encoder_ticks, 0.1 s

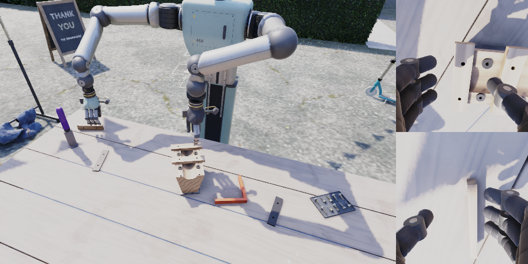R joints 93 79 -128 91 -55 0 82, 395 -557 62, -1 0 -100, 94 35 -1, 59, tips 0 -44 145, 23 33 147, 0 33 147, -23 34 147. L joints 97 17 -110 102 -70 4 21, 476 42 180, -2 -1 -100, 90 44 -2, 59, tips 0 39 145, 23 -37 146, 0 -38 146, -23 -38 146. Torso joints 797. Base. Camera 1225 291 807, -75 -24 -61, -32 95 3
3103,2945,594,3083,1422,2047,2976,59,0,-44,145,23,33,147,0,33,147,-23,34,147,3154,2239,791,3205,1254,2094,2284,59,0,39,145,23,-37,146,0,-38,146,-23,-38,146,797,0,0,2048

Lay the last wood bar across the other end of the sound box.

3071,2920,608,3062,1442,2051,2993,47,0,-35,145,23,28,147,0,28,146,-23,29,147,3157,2240,793,3207,1252,2096,2285,60,0,40,145,23,-38,146,0,-38,146,-23,-38,146,794,0,0,2048
